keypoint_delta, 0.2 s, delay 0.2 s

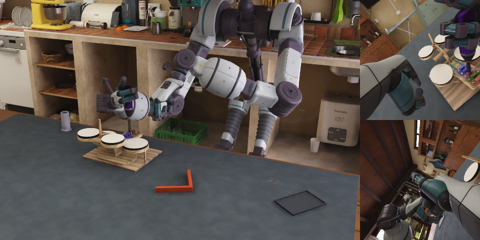R -146 515 1646, 94 -33 -10, -14 -11 -98, 0, tips 90 115 98, 31 51 98, 7 42 82. L -69 612 1553, 0 100 0, 62 0 79, 0, tips 24 -44 134, 27 -72 135, 9 -54 93. Base. Camera 1547, 0 37 93, 100 0 0

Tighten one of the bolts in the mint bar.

R526493513500501500500501500t494504501i500500496m500501496 L500500500t500500499i500501500m500500500 B500500500
